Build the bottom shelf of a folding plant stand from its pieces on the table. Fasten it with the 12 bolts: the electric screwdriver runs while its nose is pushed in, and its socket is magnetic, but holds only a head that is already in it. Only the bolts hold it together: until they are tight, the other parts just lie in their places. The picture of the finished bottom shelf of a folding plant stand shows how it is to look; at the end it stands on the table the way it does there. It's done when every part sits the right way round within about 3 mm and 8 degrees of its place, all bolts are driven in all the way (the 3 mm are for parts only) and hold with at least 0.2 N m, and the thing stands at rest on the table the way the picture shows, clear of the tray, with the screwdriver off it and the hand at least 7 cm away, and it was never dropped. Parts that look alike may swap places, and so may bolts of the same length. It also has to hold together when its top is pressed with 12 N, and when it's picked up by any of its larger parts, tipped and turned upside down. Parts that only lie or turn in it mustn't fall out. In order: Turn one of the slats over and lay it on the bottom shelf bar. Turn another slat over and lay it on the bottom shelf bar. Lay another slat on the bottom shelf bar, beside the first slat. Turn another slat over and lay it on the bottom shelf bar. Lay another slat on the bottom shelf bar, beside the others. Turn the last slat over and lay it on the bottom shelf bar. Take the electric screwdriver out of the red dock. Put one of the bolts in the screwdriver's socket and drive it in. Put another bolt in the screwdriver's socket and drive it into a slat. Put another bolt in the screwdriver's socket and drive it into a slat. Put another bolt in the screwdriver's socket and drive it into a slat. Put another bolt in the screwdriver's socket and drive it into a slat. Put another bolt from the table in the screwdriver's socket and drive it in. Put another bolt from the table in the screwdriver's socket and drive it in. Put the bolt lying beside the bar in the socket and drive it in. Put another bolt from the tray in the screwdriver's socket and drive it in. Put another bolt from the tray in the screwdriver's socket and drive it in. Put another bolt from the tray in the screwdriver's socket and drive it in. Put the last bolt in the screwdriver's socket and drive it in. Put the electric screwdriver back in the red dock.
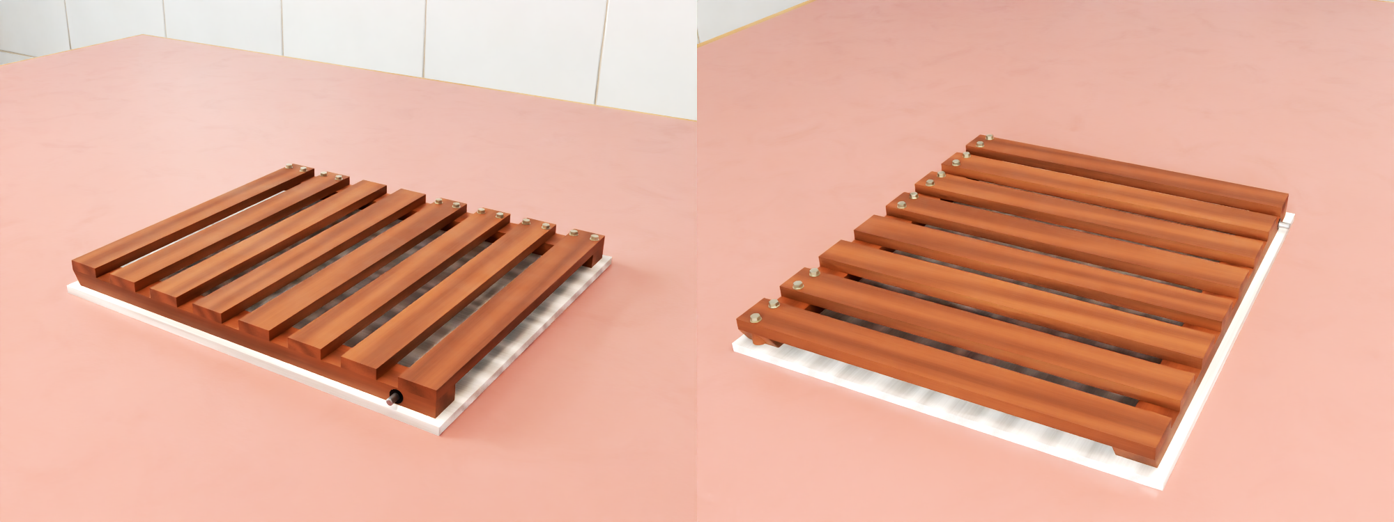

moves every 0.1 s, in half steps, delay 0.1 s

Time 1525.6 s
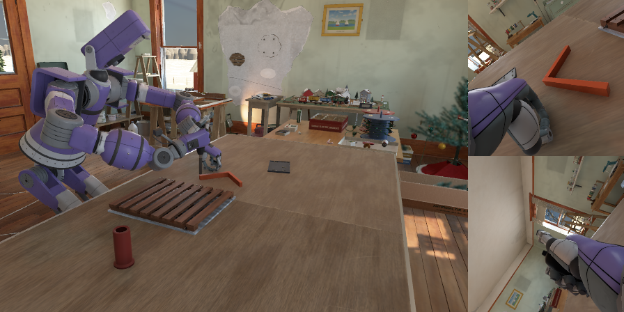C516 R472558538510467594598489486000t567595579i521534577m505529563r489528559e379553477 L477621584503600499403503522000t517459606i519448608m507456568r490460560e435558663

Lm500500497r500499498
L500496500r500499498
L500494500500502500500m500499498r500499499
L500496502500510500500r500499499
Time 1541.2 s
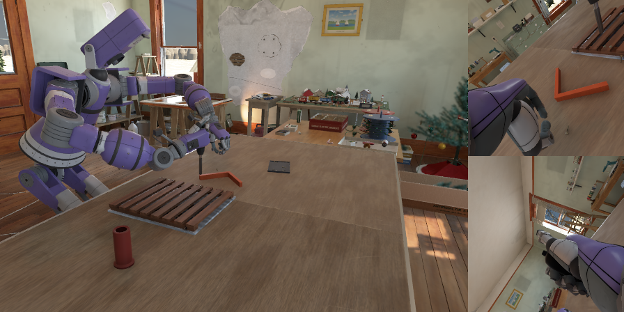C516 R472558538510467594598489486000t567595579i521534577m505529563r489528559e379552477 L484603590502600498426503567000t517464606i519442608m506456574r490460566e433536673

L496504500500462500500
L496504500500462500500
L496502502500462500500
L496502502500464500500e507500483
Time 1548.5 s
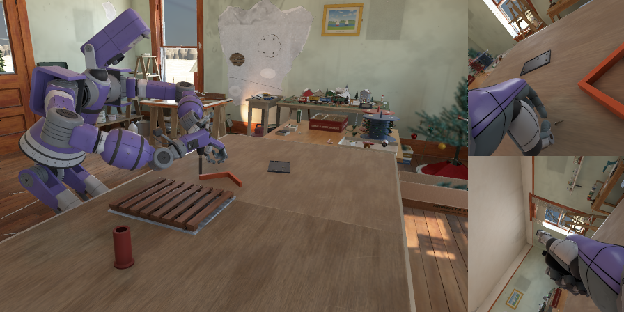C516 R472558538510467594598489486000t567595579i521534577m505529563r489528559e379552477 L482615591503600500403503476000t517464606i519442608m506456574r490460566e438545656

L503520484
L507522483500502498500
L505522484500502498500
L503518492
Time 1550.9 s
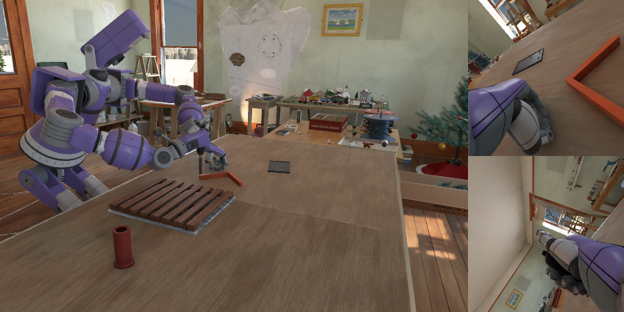C516 R472558538510467594598489486000t567595579i521534577m505529563r489528559e379552477 L483621587504600501402504478000t517460607i519447609m506457574r490460566e439549651

Lt501497497i501505497m500500497r500500497
Lt501495497i501505497m500500497
Lt501494497i501505497m500500497r500500497
Lm500500497r500500497
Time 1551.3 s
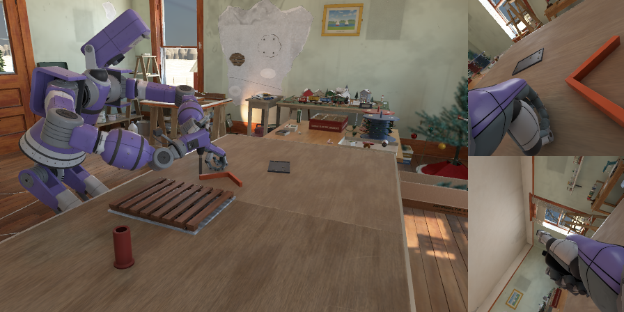C516 R472558538510467594598489486000t567595579i521534577m505529563r489528559e379552477 L483622587503600501402504478000t518460606i520448608m506456571r490460564e439549651

Lm500500497
L498498500m500500497r500500497
L498494500m500500497
L500488500m500500497r500499497
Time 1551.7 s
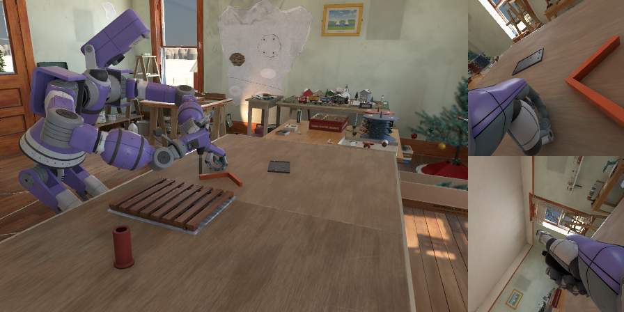C516 R472558538510467594598489486000t567595579i521534577m505529563r489528559e379552477 L483622587503600501402504478000t518460606i520448608m506456568r490460560e439549651

L500482500m500500497
L500480500r500499498
L500480502m500499498r500499498e502482504
L500484502
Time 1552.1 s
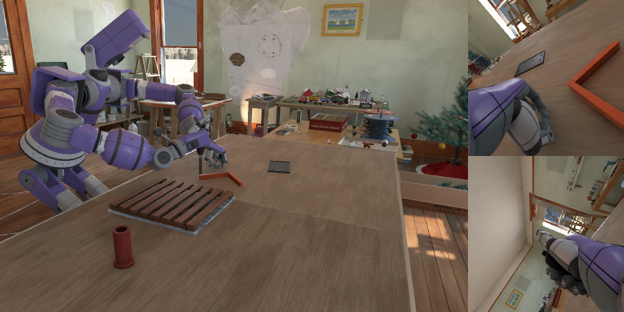C516 R472558538510467594598489486000t567595579i521534577m505529563r489528559e379552477 L483619587504600501402504478000t518460606i520448608m506456564r490459558e439548651

Lm500499499r500499499
L498498500i500506497
hold
hold
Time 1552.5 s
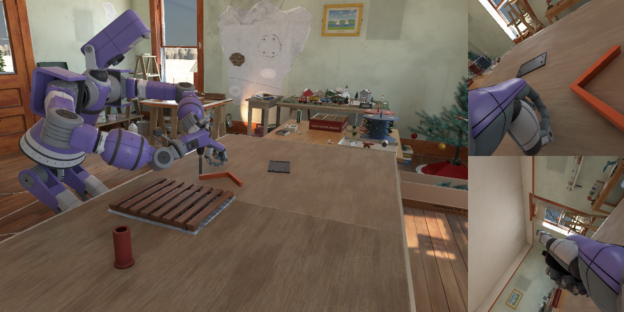C516 R472558538510467594598489486000t567595579i521534577m505529563r489528559e379553477 L482616587504600501402504478000t518460606i520448608m506455563r490457556e439546652

Lt501494497
hold
hold
Lt501491496i501508495m500500501
Lt502486492i503512491r500500501
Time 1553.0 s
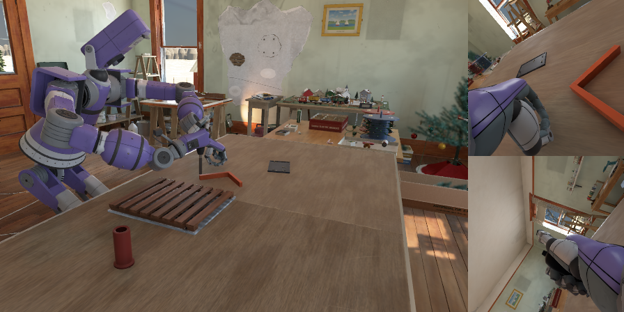C516 R472558538510467594598489486000t567595579i521534577m505529563r489528559e379553477 L482616587504600501402504478000t518460606i519448608m506455563r490457556e439545652

Lt502484490i503514489
Li504515489
Lm500500499r500500499
Lt503484490
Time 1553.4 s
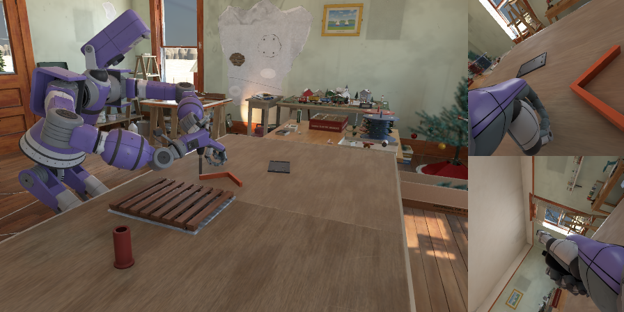C516 R472558538510467594598489486000t567595579i521534577m505529563r489528559e379553477 L482616587504600501402504478000t517460606i519448608m506455563r490457557e439545652

hold
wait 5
L500496500r500499500
L500484500
L500470500502504500500
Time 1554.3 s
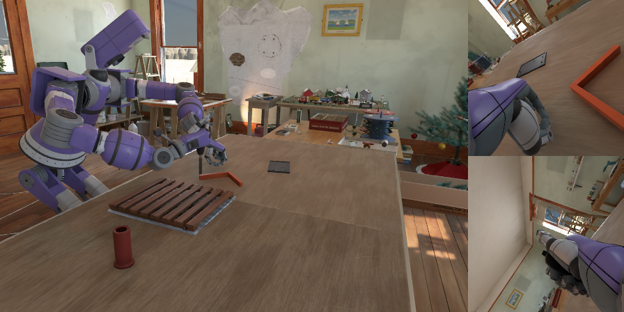C516 R472558538510467594598489486000t567595579i521534577m505529563r489528559e379553477 L482616587503600501402504478000t517460606i519448608m506455563r490457555e439545652

L500464502508512501500
L498464504514522501500
L494476506520528504500
L493488508522530504500
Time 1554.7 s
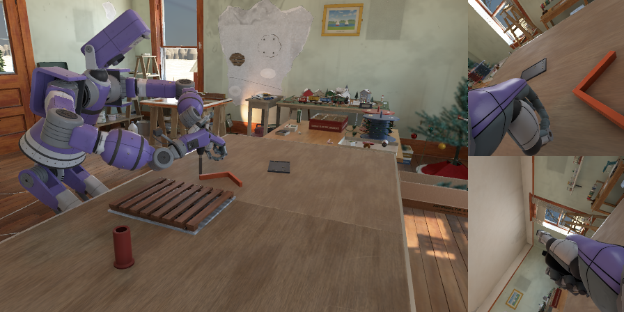C516 R472558538510467594598489486000t567595579i521534577m505529563r489528559e379553477 L482610588503600504401504484000t518460606i519448608m506455562r490456555e439541653

L493494508522532502500e500478502
L491496509520530502500
L491494507520530502500
L491494507522530504500
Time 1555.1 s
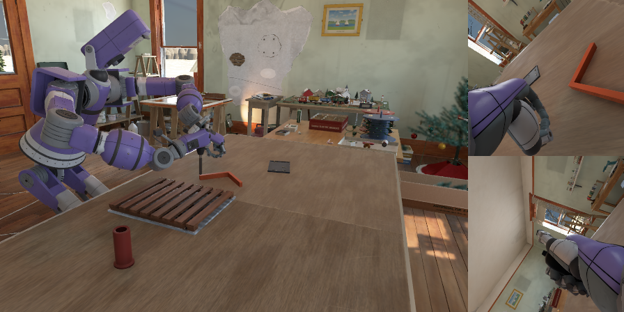C516 R472558538510467594598489486000t567595579i521534577m505529563r489528559e379553477 L481607590505598521401503510000t518460606i519448608m506455562r490456555e439537654

L493494510522532504500
L493496510520532502500
L493494510520530502500e498478502
L493494508522530502500
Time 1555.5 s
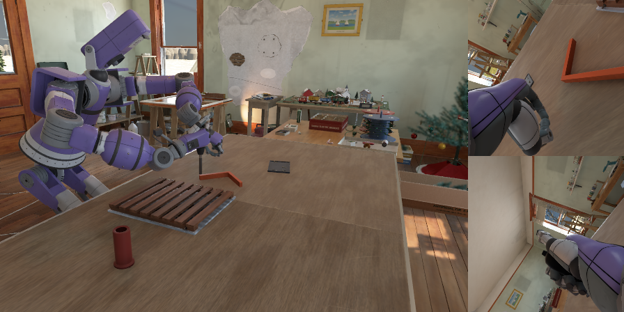C516 R472558538510467594598489486000t567595579i521534577m505529563r489528559e379553477 L479606592509594533405498531000t518460606i519448608m506455562r490456555e439534655

L492494505522530502500
L491496507520530504500
L491496509520532504500
L491496511522532502500
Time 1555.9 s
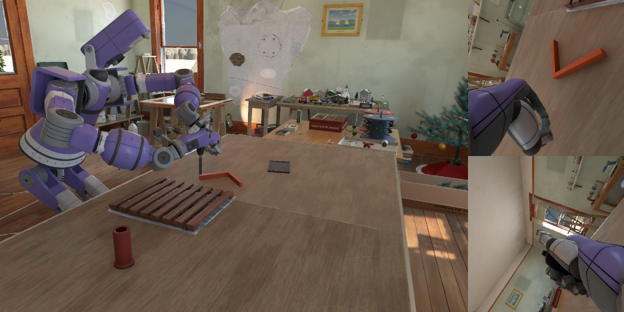C516 R472558538510467594598489486000t567595579i521534577m505529563r489528559e379552477 L478604594517588545414491551000t518460606i519448608m506455562r490456555e438530655

L489494509522530502500
L489494509520530504500e496478500
L491496509520530504500
L493494510522530502500
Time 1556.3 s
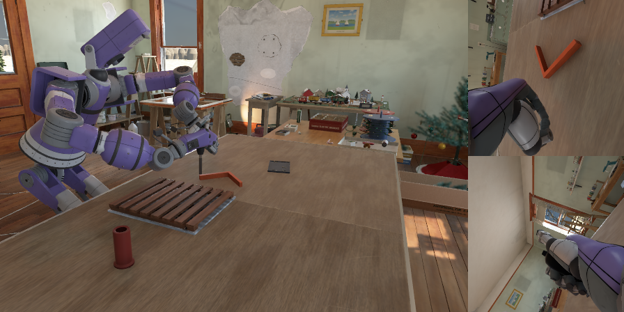C516 R472558538510467594598489486000t567595579i521534577m505529563r489528559e379552477 L476603596527581553428480567000t518460606i519448608m506455562r490456555e438526656

L491496509522530502500
L491496509520530502500
L491498511522532504500
L491496511522530504500
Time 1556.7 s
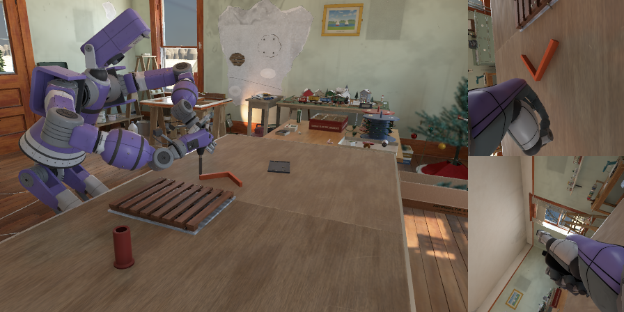C516 R472558538510467594598489486000t567595579i521534577m505529563r489528559e379552477 L475602599540571558448466578000t518460606i519448608m506455562r490456555e437523656

L489494511520530502500e494478502
L489496511520530502500
L489494511522532502500e495490508
L491492511522530504500e497504518
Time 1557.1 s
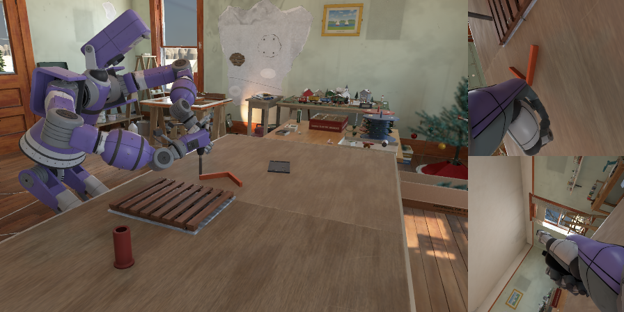C516 R472558538510467594598490486000t567595579i521534577m505529563r489528559e379553477 L473601602553563557468452582000t518460606i519448608m506455562r490456555e436519657

L491496513522530504500
L491496511520528502500
L493496510516524501500
L495496508510516501500e499502512
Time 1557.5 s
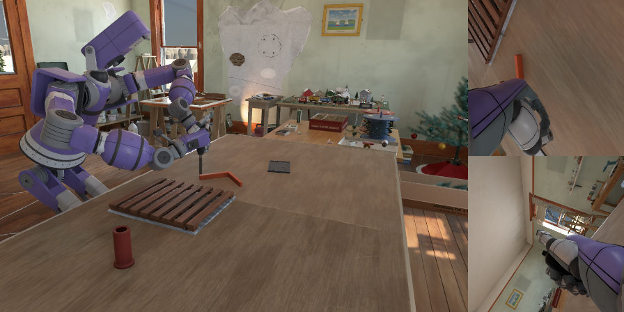C516 R472558538510467594598489486000t567595579i521534577m505529563r489528559e379553477 L472599604564555553487439578000t518460606i519448608m506455562r490456555e435519660

hold
L500500502502502500500
Li504516488
hold
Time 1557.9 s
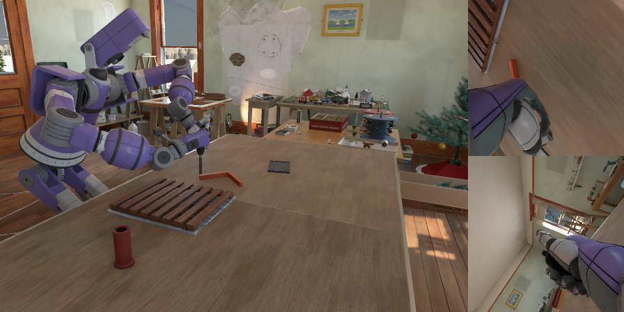C516 R472558538510467594598490486000t567595579i521534577m505529563r489528559e379552477 L471599605568553551493435576000t518460606i519448608m506455562r490456555e435519661

hold
hold
hold
hold
hold
hold
hold
hold
hold
hold
hold
Lt502484489
hold
hold
Lt502484490
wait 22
R502498504
R509496513502498504500
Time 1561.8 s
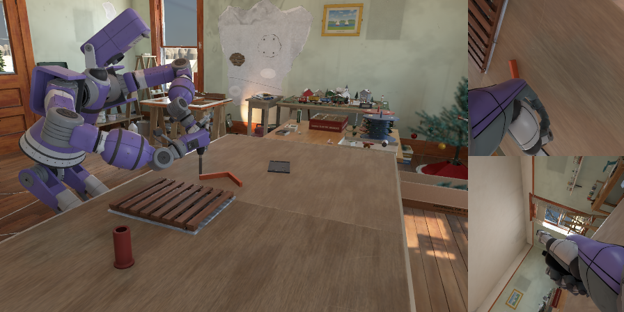C516 R472558538510467594598489486000t567595579i521534577m505529563r489528559e379552477 L471599605568552551493435576000t518460607i519448608m506455562r490456555e435519661

R518494527507498509500
R534490549513496513500
R545486566519494517500
R552484576522494522500
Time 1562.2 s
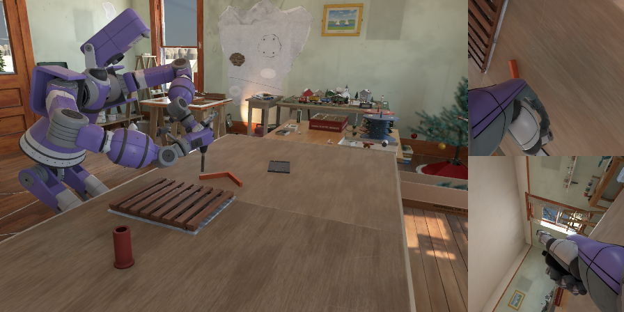C516 R475557542510463592599494487000t567595579i521534577m505529563r489528559e383553480 L471599605568552551493435576000t518460607i519448608m506455562r490456555e435519661

R554482580522494524500
R554482580522492524500e556506548
R554480580524492524500
R554482578522494526500 L500502500
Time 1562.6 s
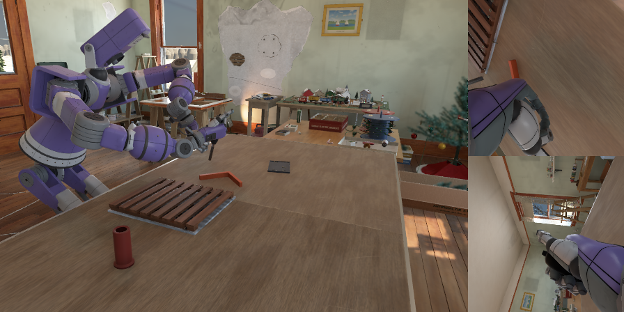C516 R488553561511448585599513495000t567595579i521534577m505529563r489528559e395556490 L471598605568552551493435576000t518460607i519448608m506455562r490456555e435519661

R554484580522494526500
R556482585524494526500e555506570
R556482585524494524500
R554482582524494524500
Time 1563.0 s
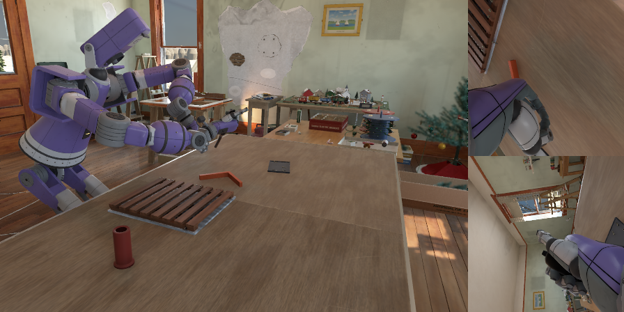C516 R500549578517436575595531504000t567595579i521534577m505529563r489528559e407558503 L471599605568552551493435576000t518460607i519448608m506455562r490456555e435519661

R550486578522494524500
R537496571518494521500
R521502564515496517500
R500516548509498511500e508516533
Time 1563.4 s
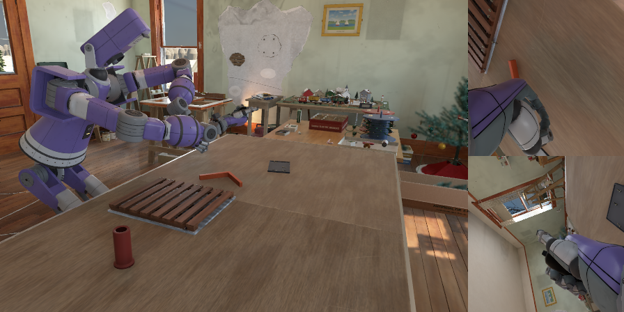C516 R510546594524428565589544516000t567595579i521534577m505529563r489528559e416558520 L471599605568552551493435576000t518460607i519448608m506455562r490456555e435519661

R485524533504500506500
R480524523
R483516513
R489510507
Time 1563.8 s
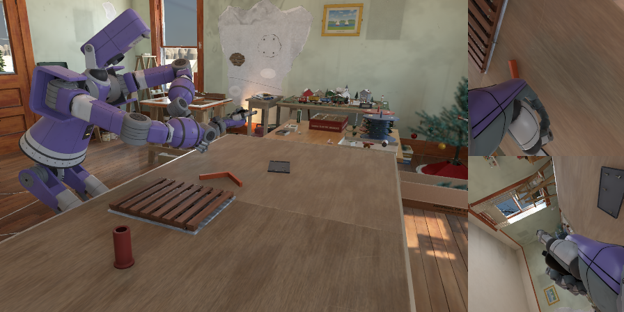C516 R509550602527427562586548518000t567595579i521534577m505529563r489528559e416563524 L471599605568552551493435576000t518460607i519448608m506455562r490456555e435519661

hold
hold
hold
hold
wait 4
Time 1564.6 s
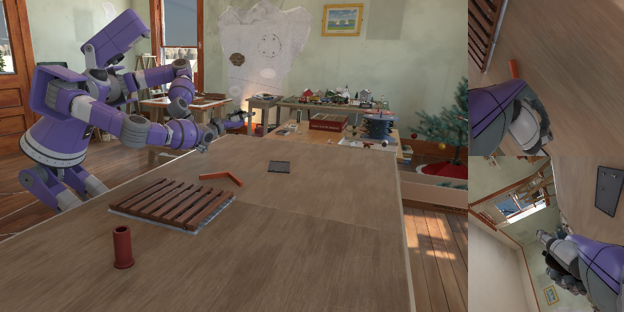C516 R507551603527427562586548518000t567595579i521534577m505529563r489528559e415564524 L471599605568552551493435576000t518460607i519448608m506455562r490456555e435519661

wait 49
Lt501484490
hold
hold
hold
hold
hold
hold
hold
hold
hold
hold
hold
hold
hold
hold
L500498502
L505496510
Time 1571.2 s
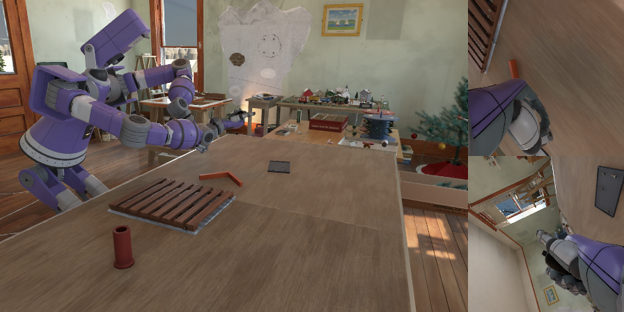C516 R507551603527427562586548518000t567595579i521534577m505529563r489528559e415564524 L471599605568552551493435576000t517460607i519448608m506455562r490456555e435519661

L510492521
L515486535
L521480546e482508557
Re500496502 L520478548
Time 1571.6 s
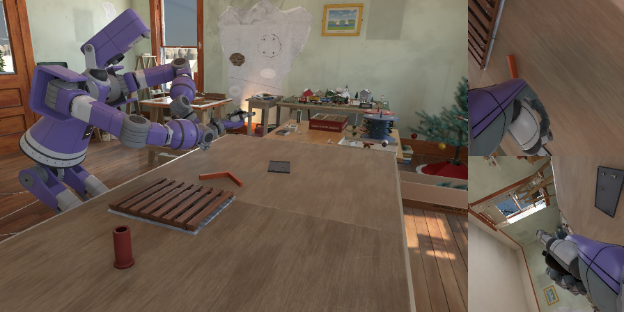C516 R507551603527427562586548518000t567595579i521534577m505529563r489528559e415564524 L473597609568552551493435576000t517460607i519448608m506455562r490456555e433518666

L519480540e483502543
L519478519
L514484503500498500500
L511486493504494496500
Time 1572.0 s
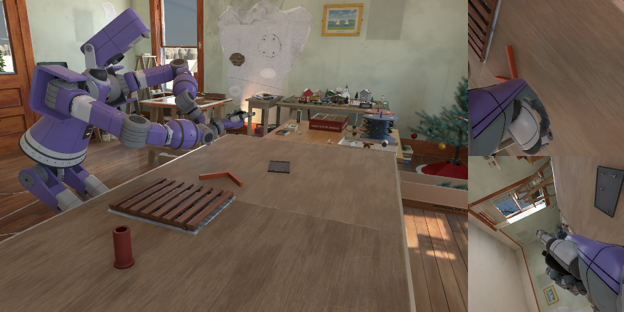C516 R507551603527427562586548518000t567595579i521534577m505529563r489528559e415564524 L478592617568553551493435576000t517460607i519448608m506455562r490456555e430519675

L505494492508492495500
L504496496509492493500
L504498498507492492500
L502498498
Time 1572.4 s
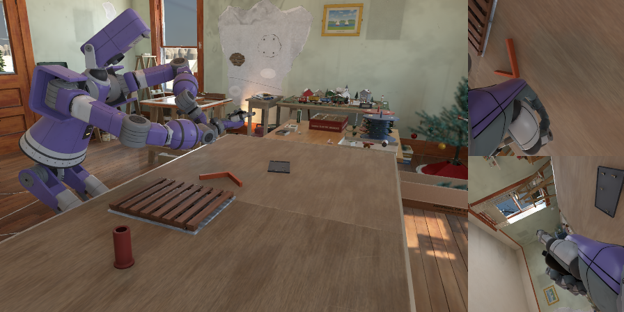C516 R507551603527427562586548518000t567595579i521534577m505529563r489528559e415564524 L480590616567547557486432572000t517460607i519448608m506455562r490456555e431518670

L500498498500500500500
L500498498498502502500
L500498498498502502500
hold
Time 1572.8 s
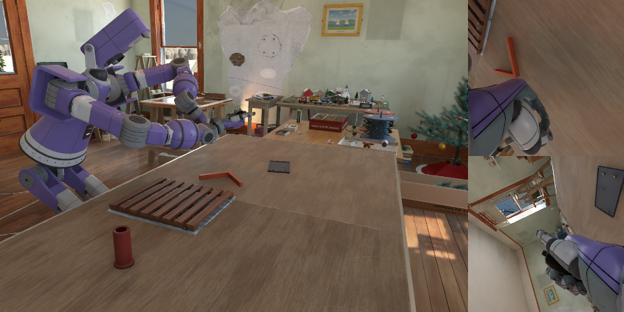C516 R507551603527427562586548518000t567595579i521534577m505529563r489528559e415564524 L480590616567547558485432572000t517460607i519448608m506455562r490456555e432518669

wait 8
L500498500
L500498500498502500500
hold
hold
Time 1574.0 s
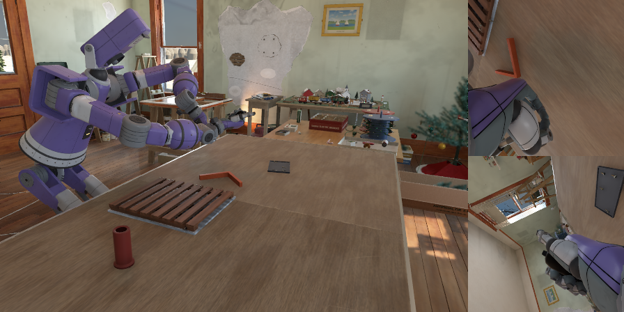C516 R507551603527427562586548518000t567595579i521534577m505529563r489528559e415564524 L480590615567548556487433573000t517460607i519448608m506455562r490456555e432518670

Li504516487
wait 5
L500500498500500502500
L500498498498502502500
L500498498498502502500
L502500498498502502500
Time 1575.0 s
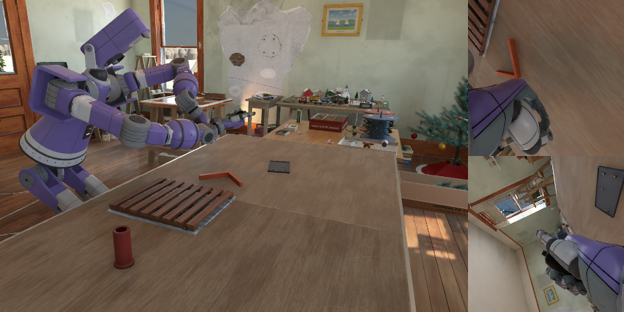C516 R507551603527427562586548518000t567595579i521534577m506529563r489528559e415564524 L480590615567549556488433573000t517460607i519448608m506455562r490456555e431518671

hold
L504500500
L504500502
R500500502 L504498504500502500500
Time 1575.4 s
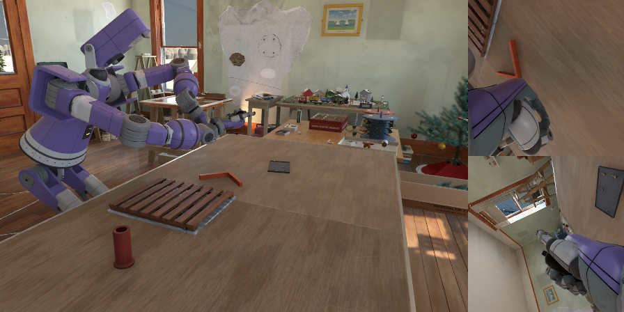C516 R507551603527427563586547518000t567595579i521534577m506529563r489528559e415564524 L480590615567550554489434574000t517460607i519448608m506455562r490456555e431518671

R500500502502500502500 L502496504
L498494504498500502500
L496494502498500502500
L496496500
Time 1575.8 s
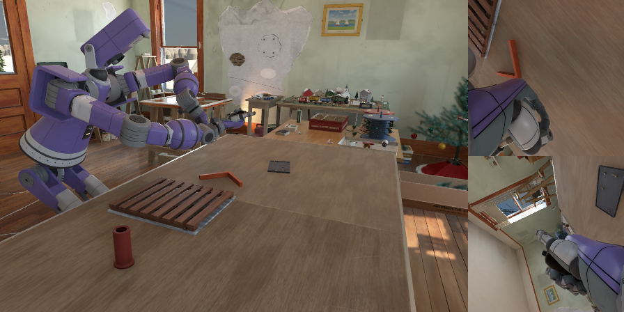C516 R507551603527426562586547518000t567595579i521534577m506529563r489528559e415564525 L480590616568550554490434575000t517460607i519448608m506455562r490456555e431518672

L496498496
L498500494
L500502494498502500500
L502502498
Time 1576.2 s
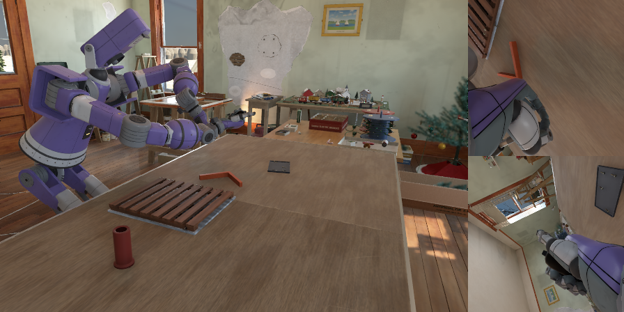C516 R507551603528426562586548519000t567595579i521534577m506529563r489528559e415564524 L480589615568551553490435575000t517460607i519448608m506455562r490456555e431518672

L502502500500502502500
L504502502
hold
L502498502498500500500
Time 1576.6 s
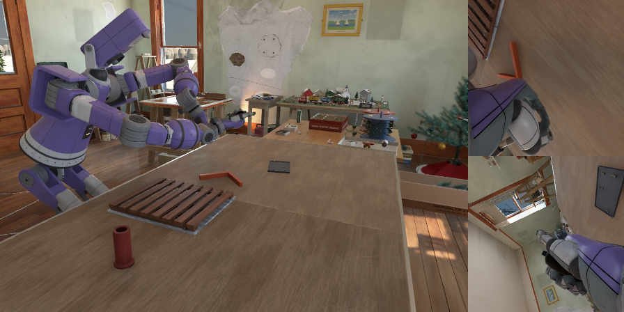C516 R507551603527427562586548518000t567595579i521534577m506529563r489528559e415564524 L480590615568552552492435575000t517460607i519448608m506455562r490456555e430518673

hold
L500498500
L500498498500502502500
hold
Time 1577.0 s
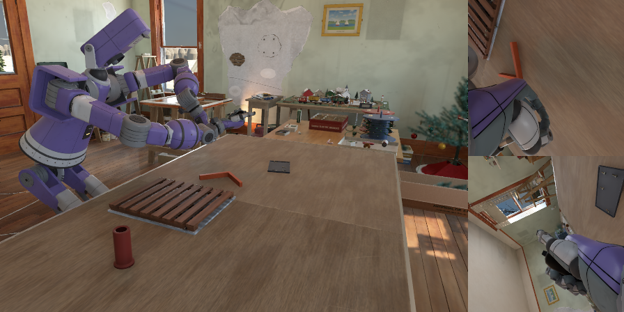C516 R507551603527427562586547518000t567595579i521534577m506529563r489528559e415564524 L480590615568552552492436576000t517460607i519448608m506455562r490456555e430518673

L500498500
hold
hold
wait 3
L500498500496502502500
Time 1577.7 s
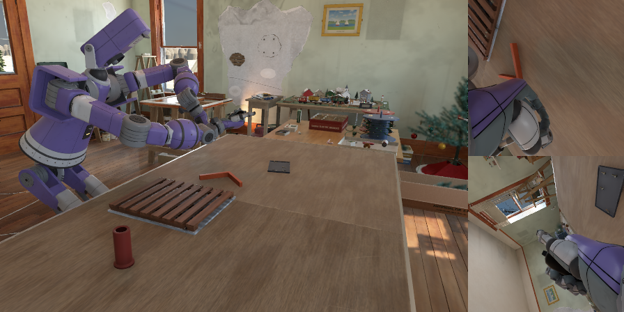C516 R507551603527427562586547518000t567595579i521534577m506529563r489528559e415564524 L480590615568553551493436576000t517460607i519448608m506455562r490456555e430518674

L500498500492508505500e490496519
L500498502487514511500
L502498502485518515500
L502498502483518515500
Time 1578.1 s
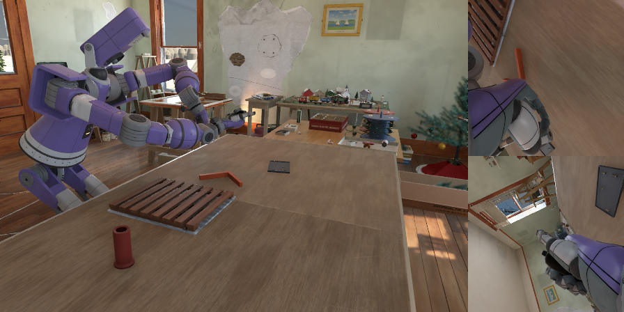C516 R507551603527427562586547518000t567595579i521534577m506529563r489528559e415563525 L480590615568558544500440580000t517460607i519448608m506455562r490456555e428518677

L502496502483518513500
L500498504485516513500t502485490
L498500502487512509500
L500500500492508505500
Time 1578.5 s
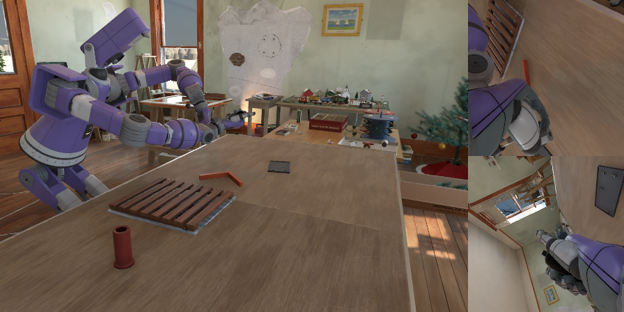C516 R507551603527427562586548518000t567595579i521534577m506529563r489528559e415564525 L480590615566570526518451586000t517460607i519448608m506455562r490456555e424520684

L500500500
hold
hold
hold
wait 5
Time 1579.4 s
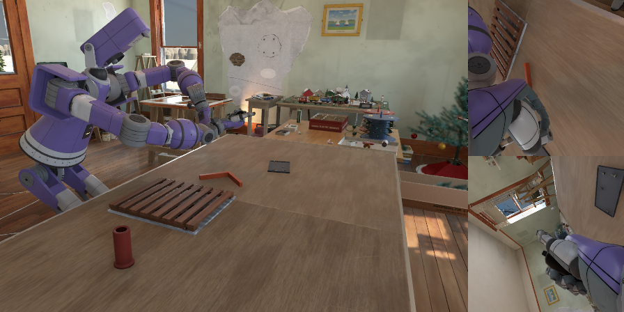C516 R507551603527426562586548518000t567595579i521534577m506529563r489528559e415564525 L480590615566572523520454586000t517460607i519448608m506455562r490456555e424521686

L498502500502498500500
hold
hold
hold
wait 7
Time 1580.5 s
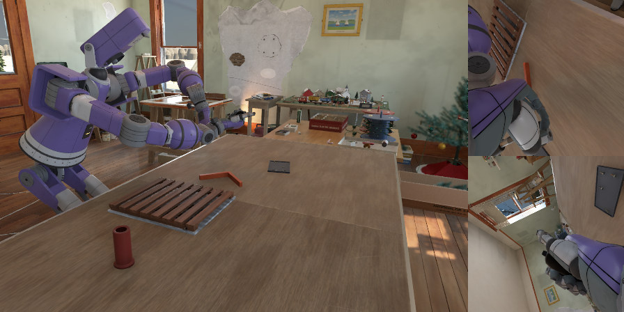C516 R507551603527426562586548518000t567595579i521534577m505529563r489528559e415564525 L480590615566571524520453586000t517460607i519448608m506455562r490456555e424520686

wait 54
Lt501488493i503514489
Lt501490494i503512491
Lt500495497i501506496
Lt501500500i499500500
Lt500501500i500499500
Lt501502500i500498500
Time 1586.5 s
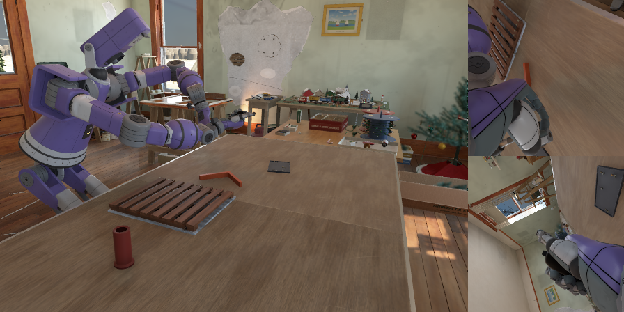C516 R507551603527426562586548518000t567595579i521534577m505529563r489528559e415564525 L480590615566571524520453586000t517460607i519448609m506455562r490456555e424520686

L502500500t500503500i500497500
Lt500504500i500496500
Lt500505500i499494500m500501505r500502504
Lt500503500m500502507r500501505
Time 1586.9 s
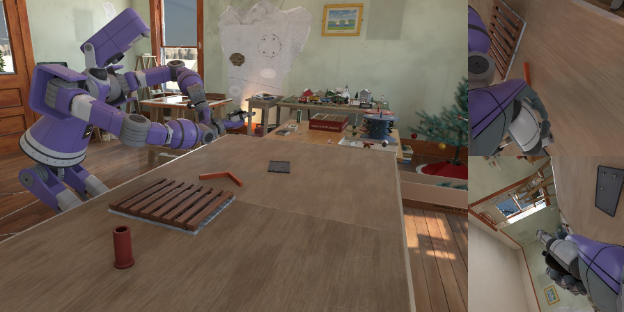C516 R507551603527426562586548518000t567595579i521534577m505529563r489528559e415564525 L480590615566571524520453586000t517464607i519444608m506455563r490456556e424521686

Lm500502508r500501505
Lm500500506r500501506
R504494496 L498498500i500500499m500500502
R513486489 L496494498m500500502r500501504
